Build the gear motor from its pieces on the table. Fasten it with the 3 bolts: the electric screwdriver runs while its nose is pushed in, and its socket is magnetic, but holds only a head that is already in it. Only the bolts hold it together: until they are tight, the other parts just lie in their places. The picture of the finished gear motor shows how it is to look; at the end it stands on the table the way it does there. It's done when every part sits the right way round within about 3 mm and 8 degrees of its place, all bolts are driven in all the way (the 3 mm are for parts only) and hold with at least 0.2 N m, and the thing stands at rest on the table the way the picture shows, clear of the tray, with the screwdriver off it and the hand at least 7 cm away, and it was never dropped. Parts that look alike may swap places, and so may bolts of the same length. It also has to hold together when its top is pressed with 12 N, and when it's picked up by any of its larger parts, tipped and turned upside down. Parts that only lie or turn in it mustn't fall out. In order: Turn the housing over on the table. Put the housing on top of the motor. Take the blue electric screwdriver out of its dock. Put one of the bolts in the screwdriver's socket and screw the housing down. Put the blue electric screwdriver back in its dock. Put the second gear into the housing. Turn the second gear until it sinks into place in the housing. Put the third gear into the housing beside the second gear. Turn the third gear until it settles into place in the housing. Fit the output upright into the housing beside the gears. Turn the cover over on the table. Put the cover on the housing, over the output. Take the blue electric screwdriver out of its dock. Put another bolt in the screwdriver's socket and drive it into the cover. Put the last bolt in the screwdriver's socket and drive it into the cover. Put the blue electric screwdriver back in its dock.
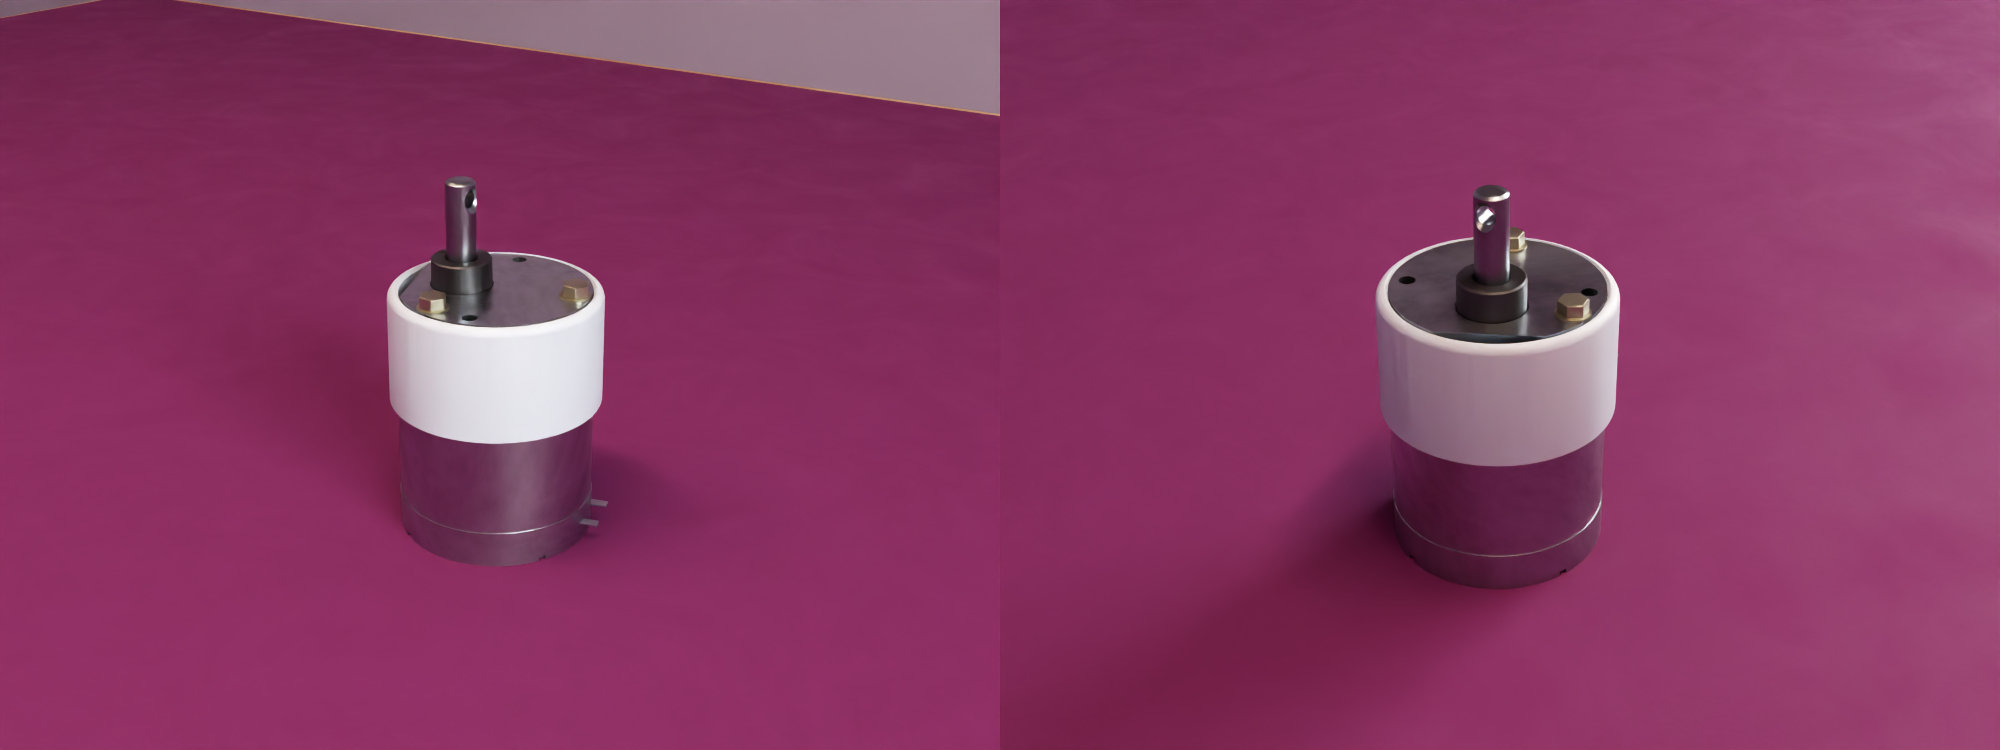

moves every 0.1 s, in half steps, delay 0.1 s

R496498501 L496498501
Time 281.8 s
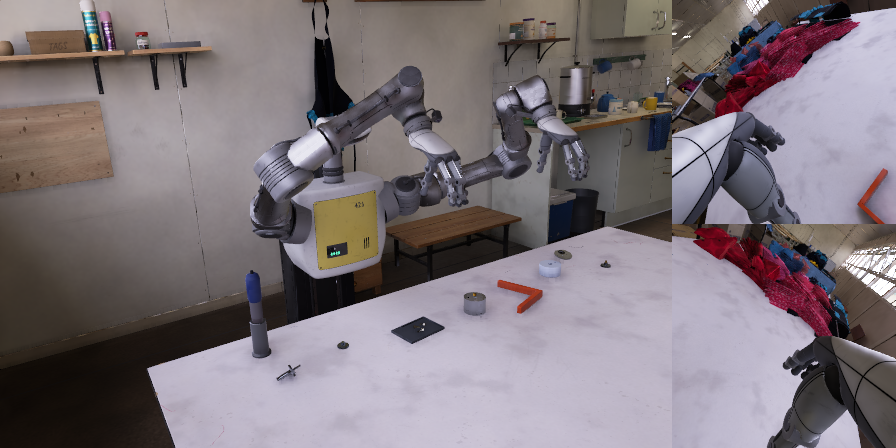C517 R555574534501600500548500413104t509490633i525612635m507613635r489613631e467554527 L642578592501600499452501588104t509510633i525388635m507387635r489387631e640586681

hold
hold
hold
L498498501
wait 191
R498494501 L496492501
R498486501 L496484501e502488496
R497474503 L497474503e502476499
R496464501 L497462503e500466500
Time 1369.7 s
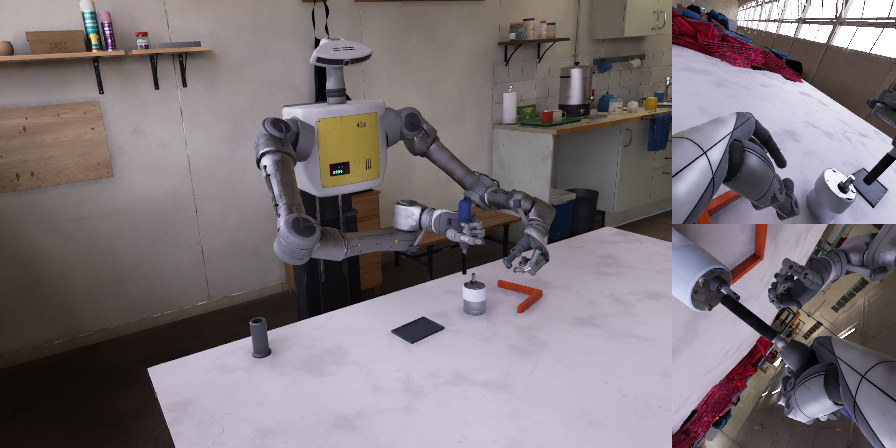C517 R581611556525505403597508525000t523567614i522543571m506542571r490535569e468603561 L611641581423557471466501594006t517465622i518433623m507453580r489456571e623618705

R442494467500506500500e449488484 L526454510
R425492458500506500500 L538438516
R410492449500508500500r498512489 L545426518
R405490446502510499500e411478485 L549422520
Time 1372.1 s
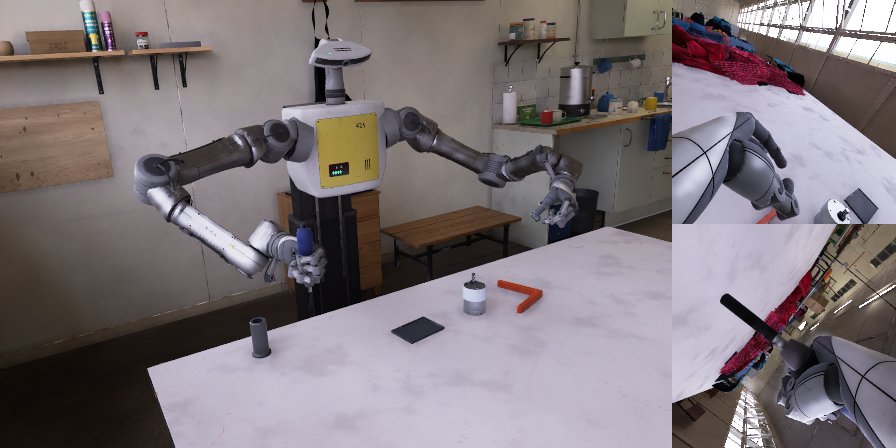C517 R476604494493503400599507493000t523567614i522543571m506542571r490535569e381562573 L631610588423557471466501594006t517465622i518433623m507453580r489456571e636601709

R493498498501502502500
Ri499503485
hold
hold
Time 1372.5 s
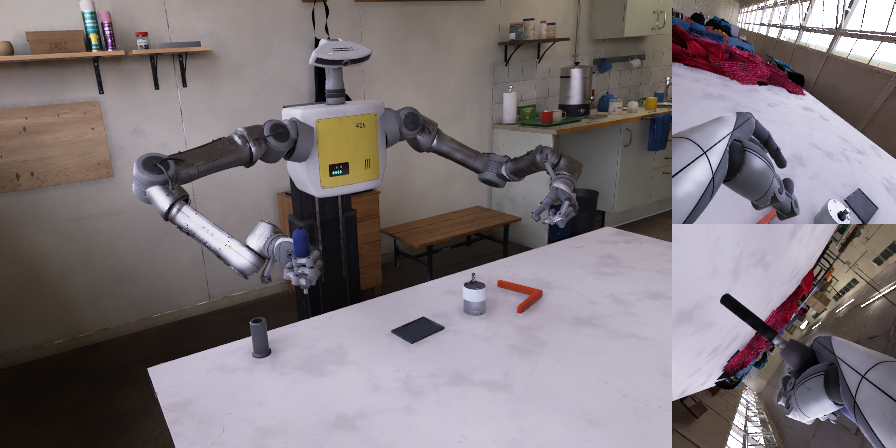C517 R474604493492503400599508492000t523567614i522543571m506542571r490535569e380561573 L631611588423557472466500594006t517465622i518433623m507453580r489456571e636601709

hold
R501496502
R506496501 B498498500
R510496500 B497496500
R510498500 B495495500
R513498497 B494494500
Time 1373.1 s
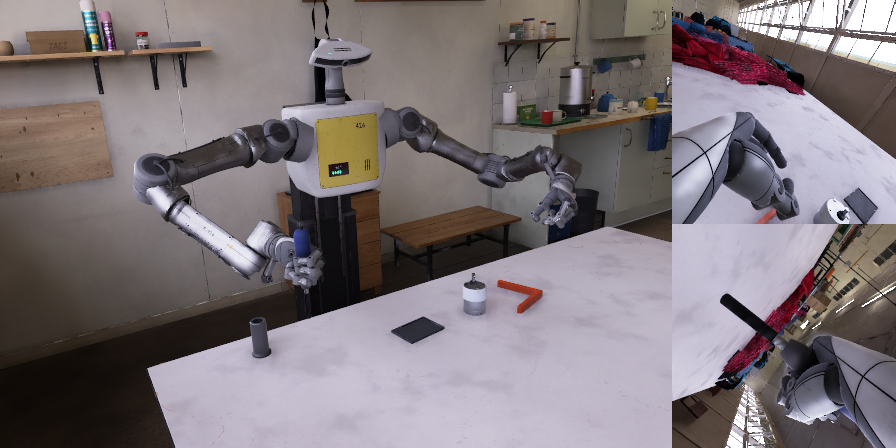C517 R475604493492503400599508492000t523567614i522543571m506542571r490535569e380562573 L631611588423557472466500594006t517465622i518433623m507453580r489456571e635601709

R520498497r498512490 B492492500
R523496497 B492491500
R525498496i500503486 B491490500
R526496494 B490489500
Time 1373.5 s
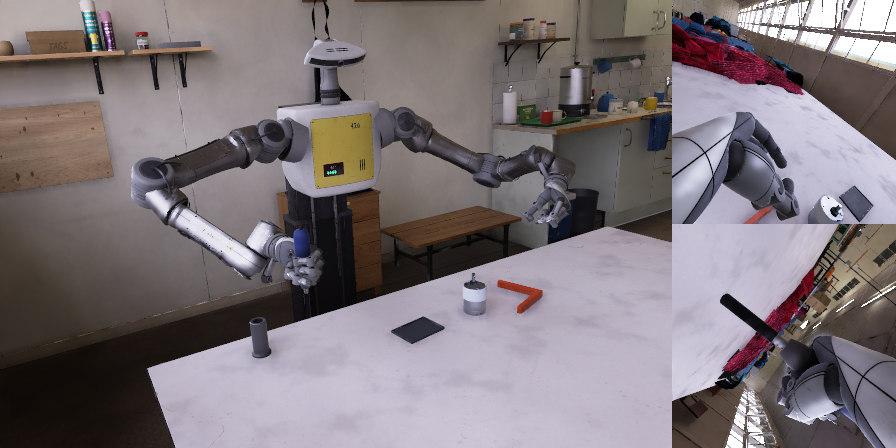C517 R474604493492503400599508492000t523567614i522543571m506542571r490535569e379564572 L627611589423557472466500594006t517465622i518433623m507453580r489456571e631601710

R529496492 B489488500
R529496495r499512489e526512482 B489488500
R531498493 B488488501
R531496493 B488488501
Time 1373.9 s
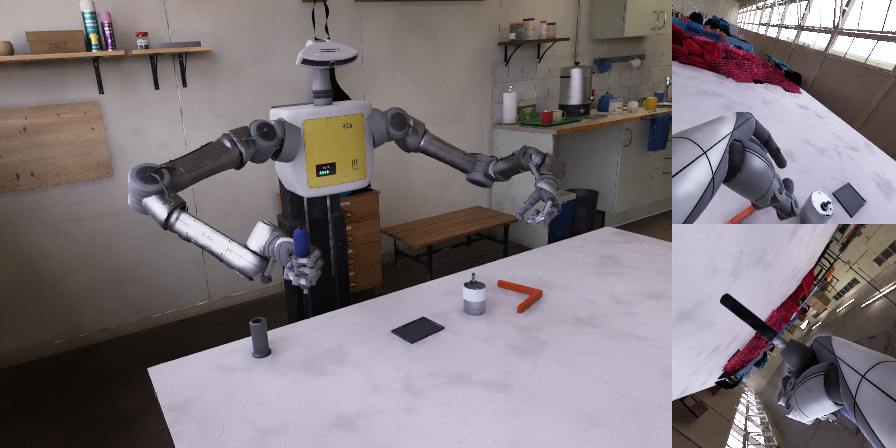C517 R474604493492503400599508492000t523567614i522543571m506542571r490535569e377567571 L620610591423557472466500594006t517465622i518433623m507453580r489456571e625601712

R531498493 B489488500
R529496495 B489489500
R528498493 L498498501 B489489500
R526496497 B490490500
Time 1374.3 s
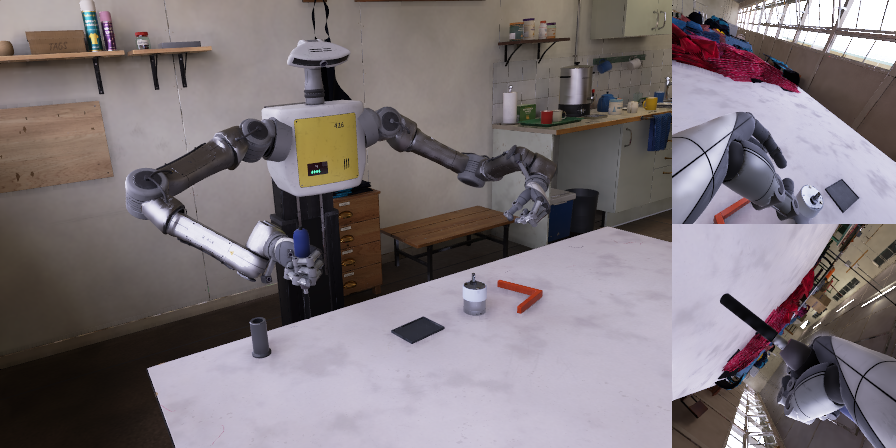C517 R474604493492503400599508492000t523567614i522543571m506542571r490535569e375570569 L614611593423557471465500594006t517465622i518433623m507453580r489456571e618600714

R523496497 B492491500
R520498497 B493492500
R517496496 B493493500
R513496497e515500490 B494494500
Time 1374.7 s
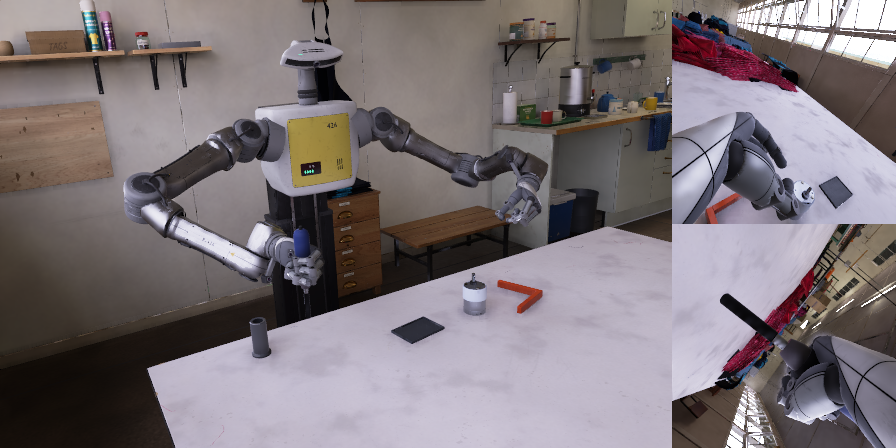C517 R474604493492503400599508492000t523567614i522543571m506542571r490535569e374572569 L609610595423557471465501594006t517465622i518433623m507453580r489456571e613600716

R508496501 B496496500
hold
R503498500
hold
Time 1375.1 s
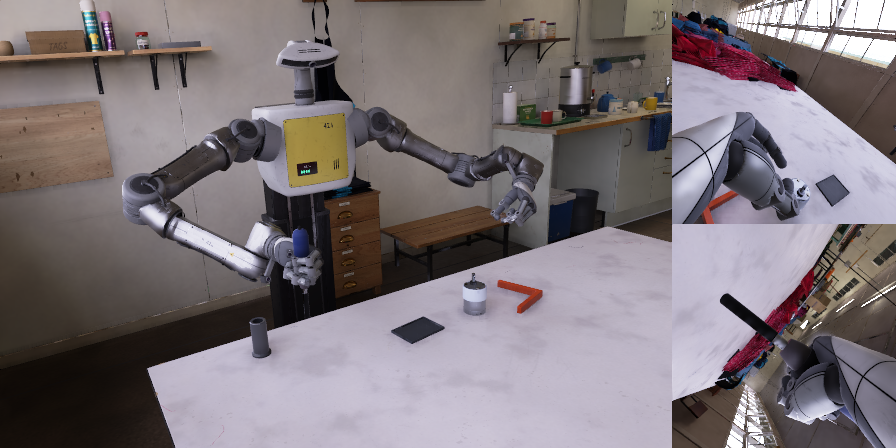C517 R474604493492503400599508492000t523567614i522543571m506542571r490535569e374572568 L606610595423557471465501594006t517465622i518433623m507453580r489456571e611600716

hold
Rm501506490
hold
Rr499511488
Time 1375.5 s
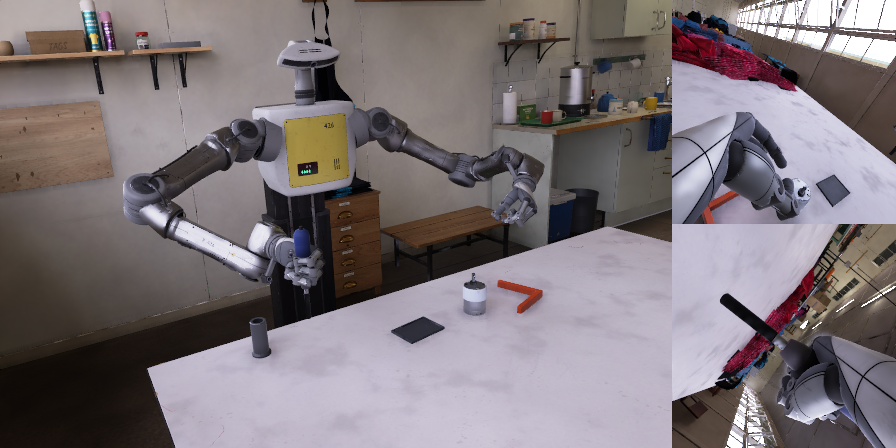C517 R474604493492503400599508492000t523567614i522543571m506542571r490535569e374572568 L607611595423557471465500594006t517465622i518433623m507453580r489456571e611600716

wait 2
Rm500506491
hold
Ri501503486
Rm499507490r499512489
R495496504
R486498508502502499500m499506491
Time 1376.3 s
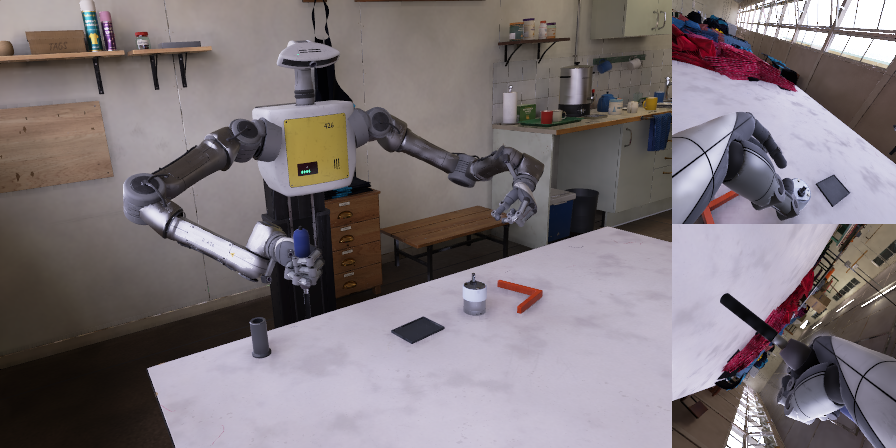C517 R474604493492503400599508492000t523567614i522543571m506542571r490534568e374572568 L607611595423557471465500594006t517465622i518433623m507453580r489456571e611600716

R475498517502506499500
R457498529500512500500i500503486
R440498540500516500500
R425498550500518500500r498512489
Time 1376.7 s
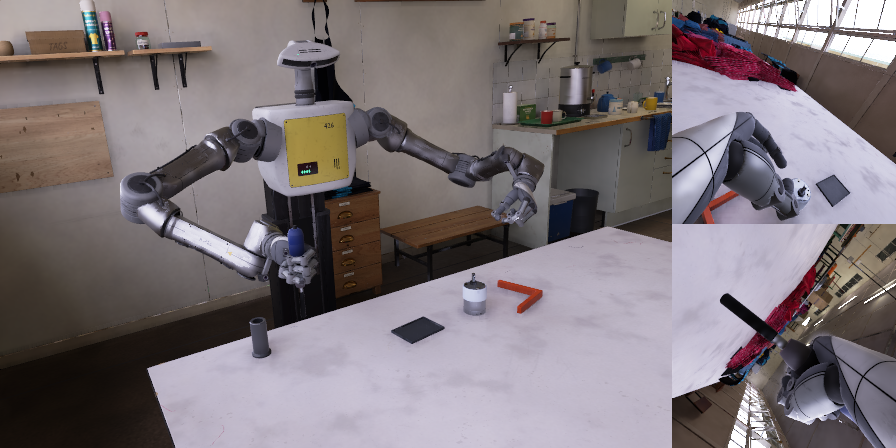C517 R469604496488503401599508488000t523567614i522543571m506542571r490535569e371572570 L607611595423557471465500594006t517465622i518433623m507453580r489456571e611600716

R416500555501520502500e459484528
R415502553500522500500m500506491
R419502550500522500500
R430500544500520500500
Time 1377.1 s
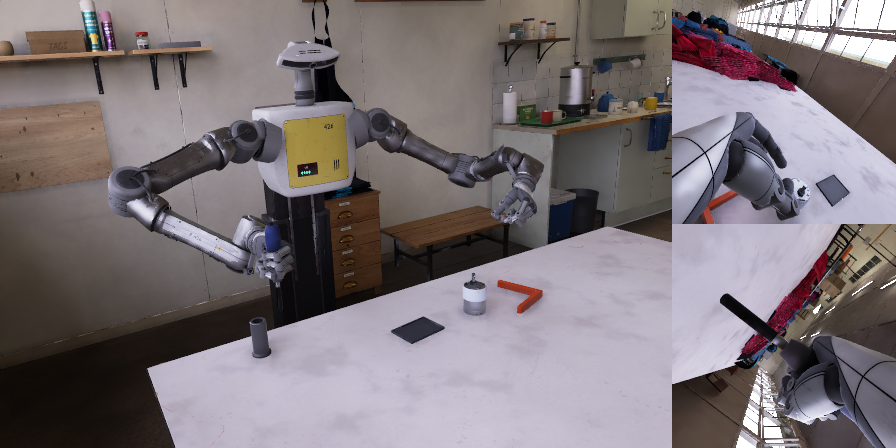C517 R453604506475503403597508476000t523567614i522543571m506542571r490535569e361569577 L606611595423557471465500594006t517465622i518433623m507453580r489456571e611601716

R440500538500516500500i499503486e479488519
R454502529500514500500
R464506522500510500500
R474514516500508500500r499512490
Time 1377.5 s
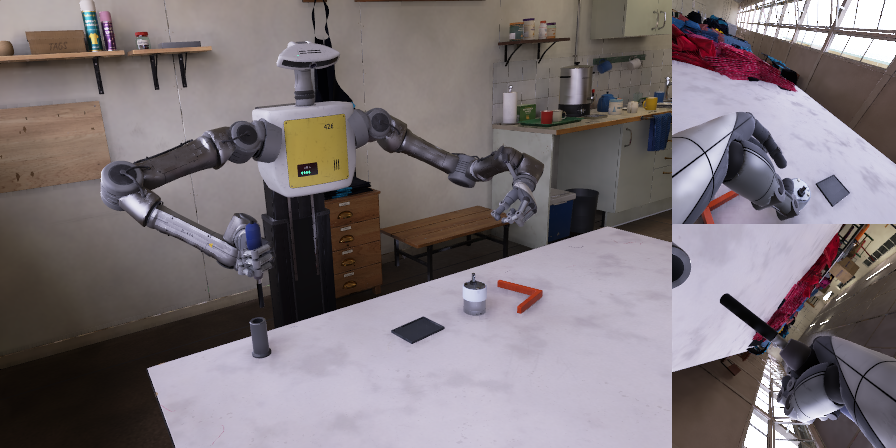C517 R440605514465503406594508465000t523567614i522543571m506542571r490535568e355566582 L606610595423557471465501594006t517465622i518433623m507453580r489456571e611601716

R484522513
R492534509502504499500
R495540504
R498544501
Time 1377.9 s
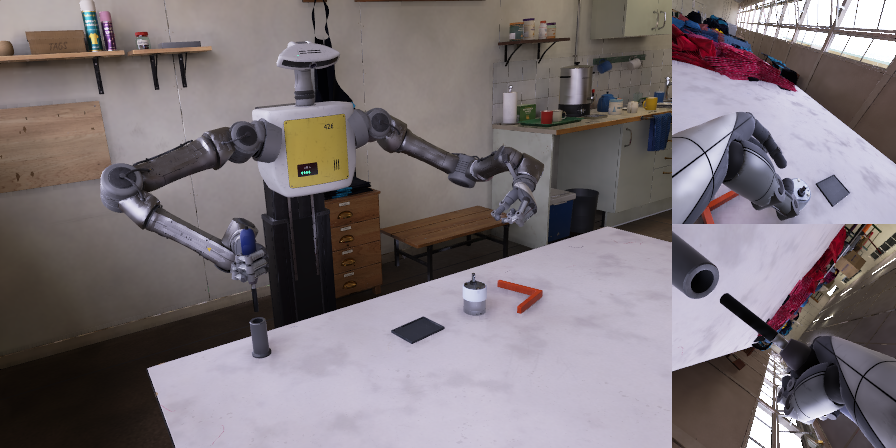C517 R436610516462503408592507462000t523567614i522543571m506542571r490535569e355569583 L606611595423557471465500594006t517465622i518433623m507453580r489456571e611601716

R501542502m501507491e513526497
R500538503i500503485
R498530501
R497522503
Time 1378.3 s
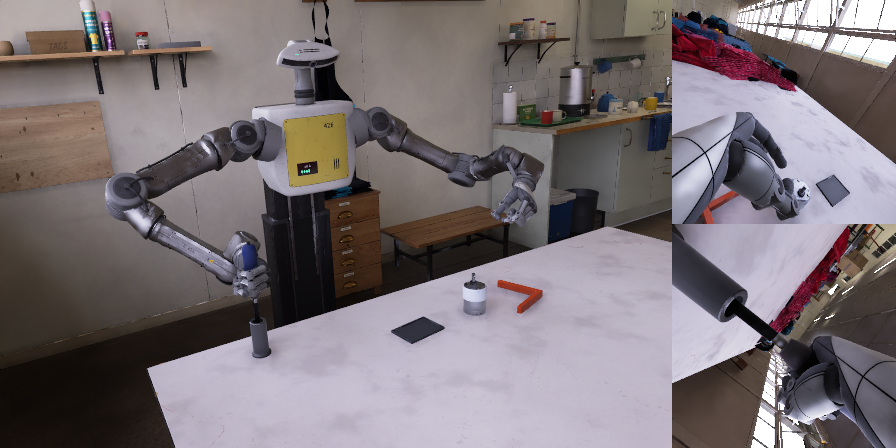C517 R436619516461502408592507461000t523567614i522543571m506542571r490535569e357574583 L607610595423557471465501594006t517465622i518433623m507453580r489456571e611600716

R500510503
R500502503
Rm500506491
Rr499512489
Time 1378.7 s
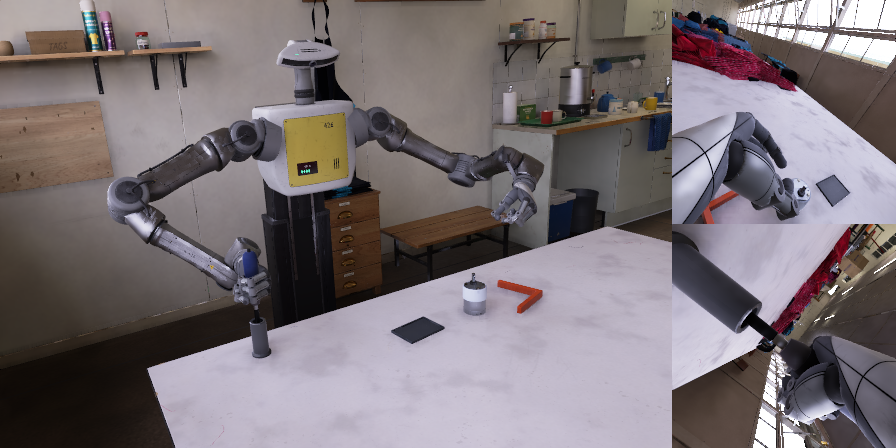C517 R436622516461503408592507461000t523567614i522543571m506542571r490535569e357577583 L606611595423557471465500594006t517465622i518433623m507453580r489456571e611600716

hold
R498498501m499506491
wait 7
Rr498511489
hold
hold
Rm500506491
hold
hold
hold
hold
R500504503
R500512503m501506491
R500522503
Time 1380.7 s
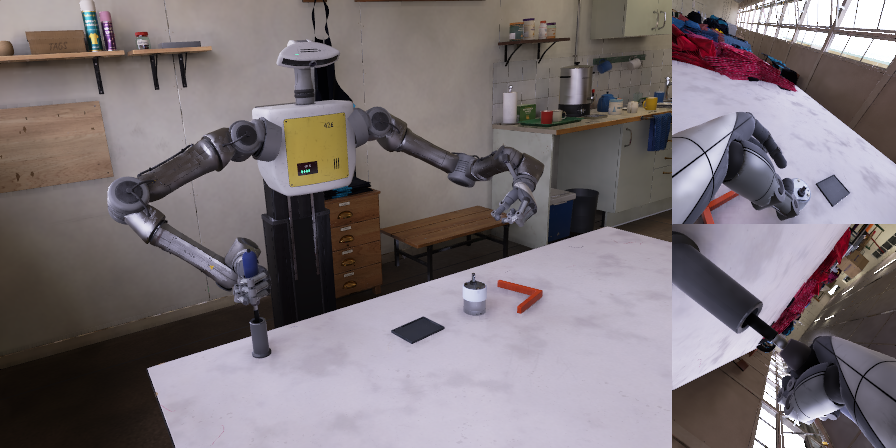C517 R436623516461503408592507461000t523567614i522543571m506542571r490535569e357577583 L606611595423557471465501594006t517465622i518433623m507453580r489456571e611600716

R498528501
R498532501
R498528501r499512489
R498522501e509512495
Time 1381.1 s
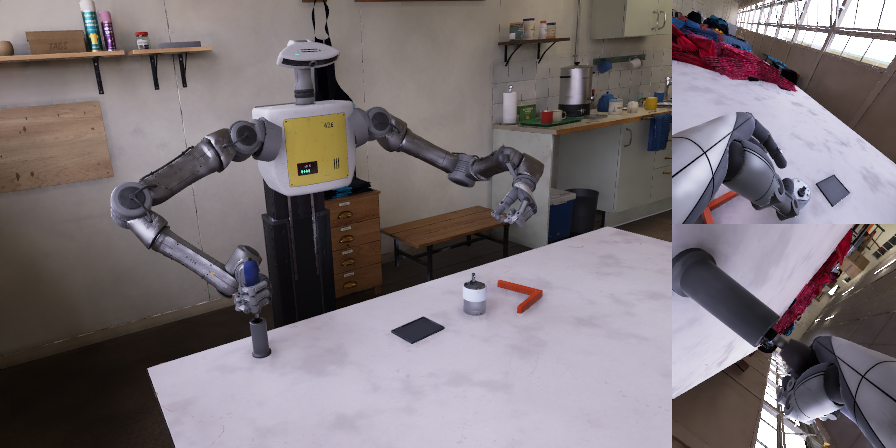C517 R436629516461503408592507461000t523567614i522543571m506542571r490535569e358581584 L606611595423557471465500594006t517465622i518433623m507453580r489456571e611600716

R500516500m500506491
R501514502
R500514503
R498510504
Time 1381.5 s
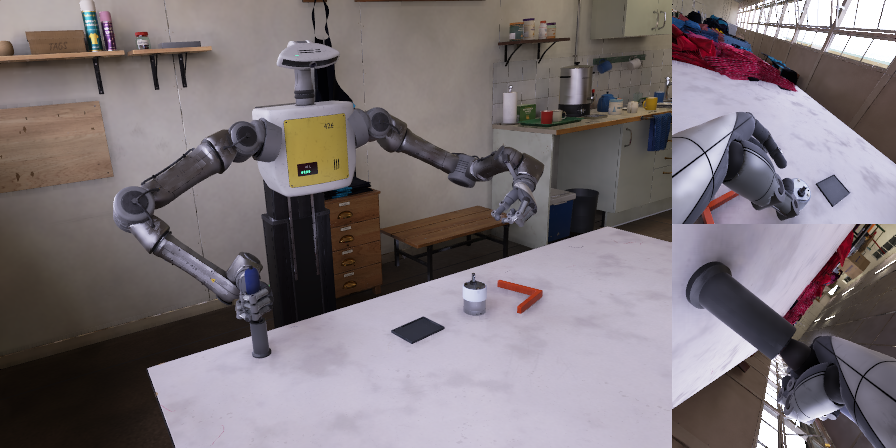C517 R436633516461503408592507461000t523567614i522543571m506542571r490535569e360583584 L606611595423557471465500594006t517465622i518433623m507453580r489456571e611601716

R498506501
Rm499506491
hold
hold
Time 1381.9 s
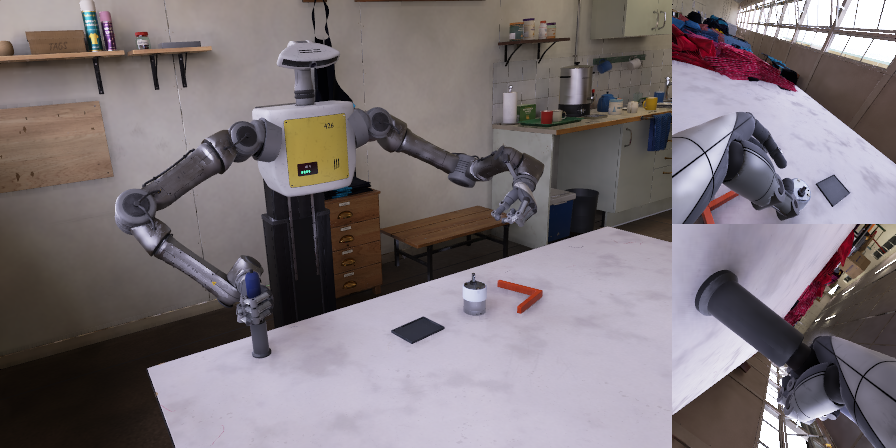C517 R436635516461503408592507461000t523567614i522543571m506542571r490535569e360585584 L607611595423557471465500594006t517465622i518433623m507453580r489456571e611601716

hold
Ri501503486
R498498504500498500500t501503499i500500501m500501499r500502498
Rt498493507i500495520m500499506r499502501
Rt493471520i501511551m500510538r499503523
Rt488439519i503548564m500540558r497530553
Rt489439510i504567551m500562554r497565558
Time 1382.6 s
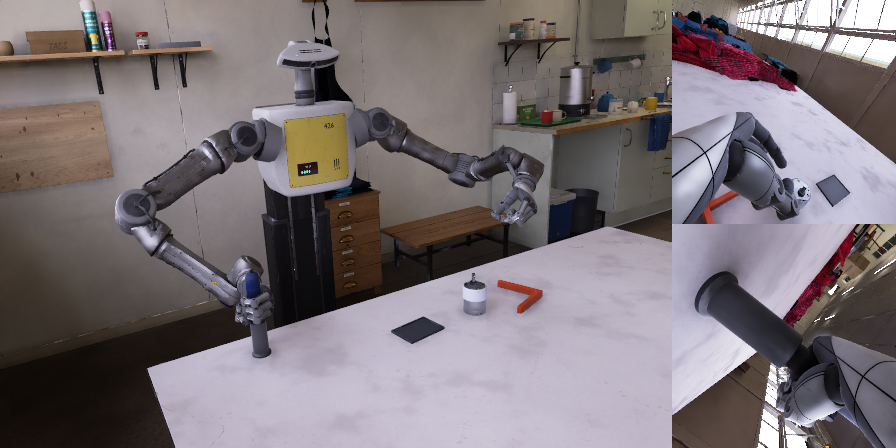C517 R436635516461503408592507461000t520554625i522538586m506540582r490534575e360585584 L607611595423557471465500594006t517465622i518433623m507453580r489456571e611601716

Rt493459501i502557517m501557529r499573538
Rt497478496i500530498m501536506r501546511
Ri499512497m501517499r502516499
Rr501509498
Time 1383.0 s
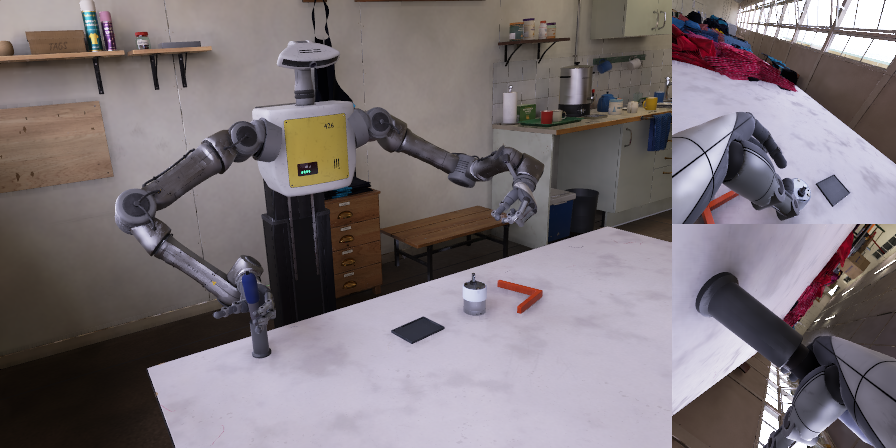C517 R436635516461503408592507462094t509495635i525607637m506604637r488604633e360585584 L607611595423557471465500594006t517465622i518433623m507453580r489456571e611601716

Rt500498499i500503499
R501498507t500499500
R507498518t500499500
R513498536500500500500
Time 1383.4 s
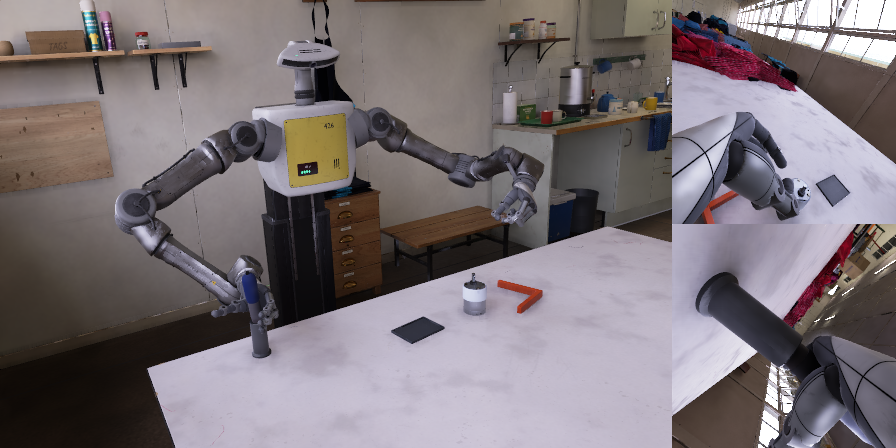C517 R436635517461503408592507462104t509491633i525612635m507612635r489613631e360585584 L607611595423557471465500594006t517465622i518433623m507453580r489456571e611601716

R521498558
R526498571e511528507
R529498574
R530496573
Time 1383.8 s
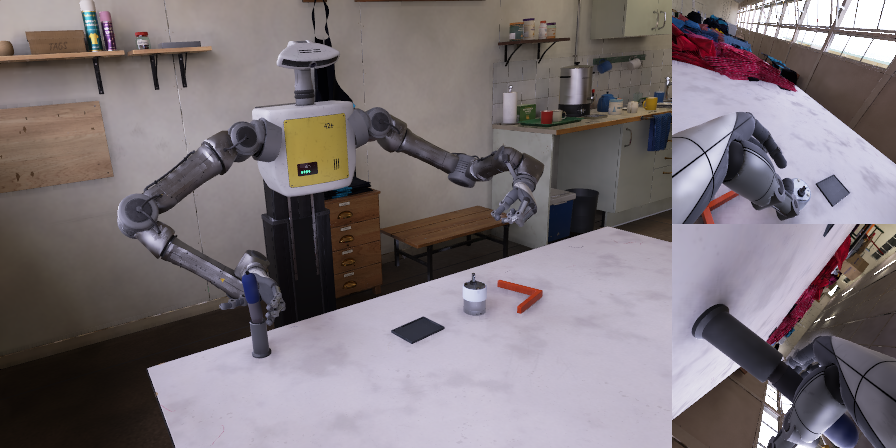C517 R440635527461503408592508462104t509490633i525612635m507612635r489613631e361589585 L606610595423557471465501594006t517465622i518433623m507453580r489456571e611600716

R529496574
R525498567
R519498549
R511498530
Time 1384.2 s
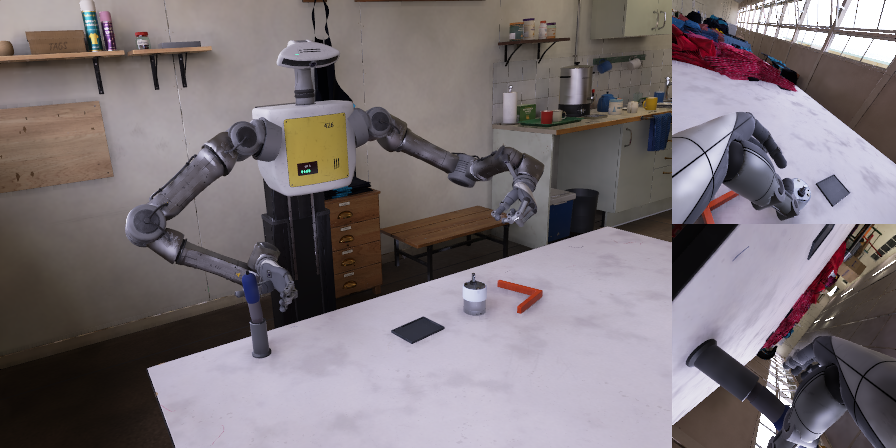C517 R446635542461503408592507462104t509490633i525612635m507612635r489613631e364597588 L607611595423557471465500594006t517465622i518433623m507453580r489456571e611600716

Re509506495
hold
hold
hold
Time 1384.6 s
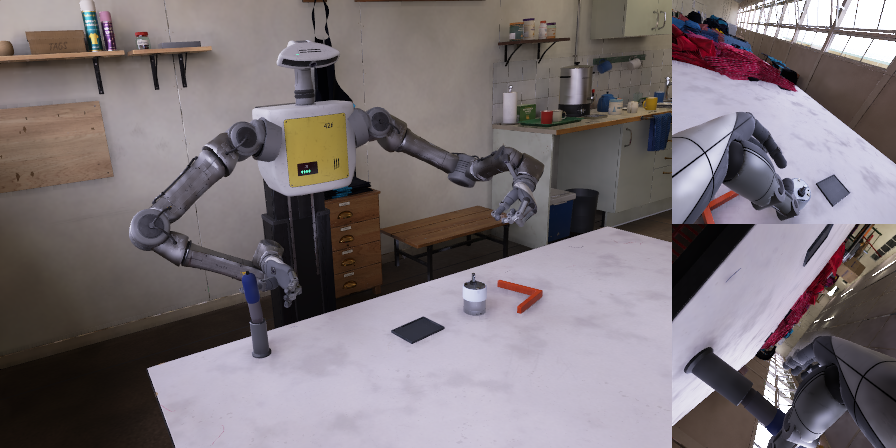C517 R448634545461503408592507462104t509490633i525612635m507612635r489613631e365599588 L607611595423557471465500594006t517465622i518433623m507453580r489456571e611600716

hold
hold
hold
hold
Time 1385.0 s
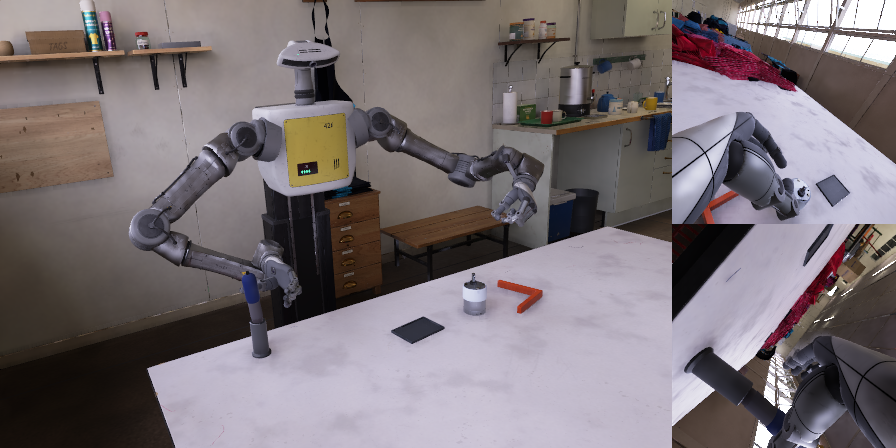C517 R447634545461503408592507461104t509490633i525612635m507612635r489613631e365599588 L607610595423557471465501594006t517465622i518433623m507453580r489456571e611600716

hold
hold
hold
hold
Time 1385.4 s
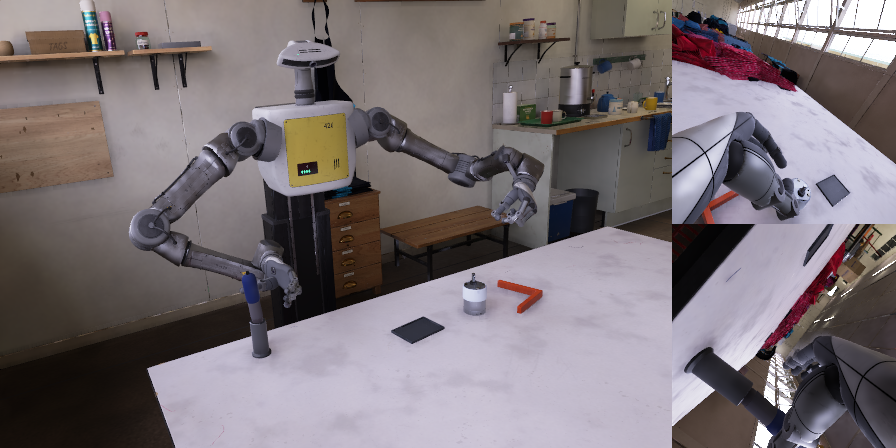C517 R447634545461503408592507461104t509490633i525612635m507612635r489613631e365599588 L607611595423557471465501594006t517465622i518433623m507453580r489456571e611600716

done
